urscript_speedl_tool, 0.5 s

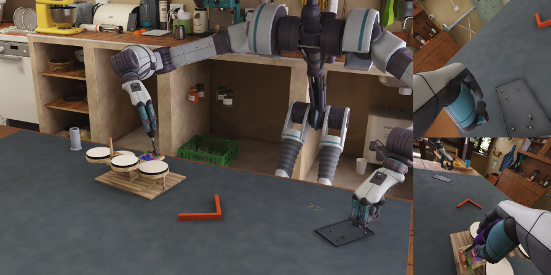R -204 597 1631, 20 98 -2, 25 -6 -97, 25, tips 23 35 153, 34 80 154, 9 80 153. L 444 716 1159, 0 100 0, 78 0 63, 0, tips 24 -44 134, 27 -72 136, 9 -54 93. Base. Camera 1547, 0 37 93, 100 0 0

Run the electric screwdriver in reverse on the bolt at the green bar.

speedl(in_tool([0.000, 0.000, 0.000, -0.01, 0.00, -0.14]), a=5) # right
rq_move(233) # right
set_thumb([0.000, 0.002, 0.000]) # right
set_index([0.000, 0.000, 0.000]) # right
set_middle([0.000, 0.000, 0.000]) # right
speedl(in_tool([0.000, 0.000, 0.000, 0.00, 0.00, 0.00]), a=5) # left
rq_move(255) # left
set_thumb([0.000, 0.000, 0.000]) # left
set_index([0.000, 0.000, 0.000]) # left
set_middle([0.000, 0.000, 0.000]) # left
set_base([0.000, 0.000, 0.000])
